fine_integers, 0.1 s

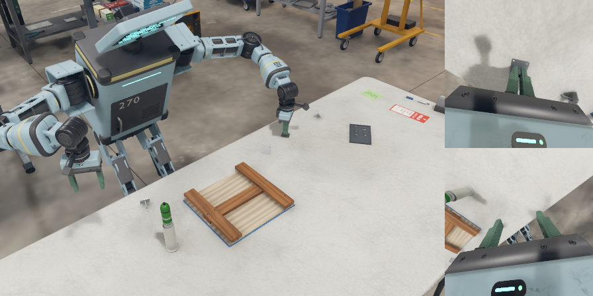R 471 -385 262, 0 0 -100, -50 -87 0, 70. L 428 545 24, 1 0 -100, 54 -84 1, 5. Base. Camera 1515 -615 1122, -65 47 -60, 61 79 -4
47118,-38514,26218,30335,-8111,-32,7046,42761,54494,2424,30094,8869,65,452,0,0,0

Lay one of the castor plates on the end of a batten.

46772,-37739,25718,30370,-7978,-32,7046,42760,54495,3424,30088,8869,63,29,14,20,0
